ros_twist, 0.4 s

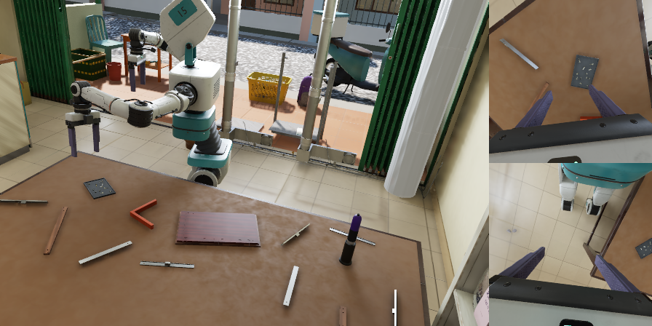R 365 -67 1090, 0 0 -100, 0 100 0, 128. L 389 479 956, -5 17 -98, -47 -87 -13, 92. Base. Camera -378 1820 1703, 7 -88 -46, -99 -12 9

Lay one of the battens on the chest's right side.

right_twist: {linear: {x: 0.000, y: 0.000, z: 0.000}, angular: {x: 0.00, y: 0.00, z: 0.00}}
right_gripper: {position: 0.128}
left_twist: {linear: {x: 0.003, y: 0.137, z: -0.046}, angular: {x: 0.16, y: -0.24, z: 1.32}}
left_gripper: {position: 0.085}
cmd_vel: {linear: {x: 0.000, y: 0.000}, angular: {z: 0.000}}
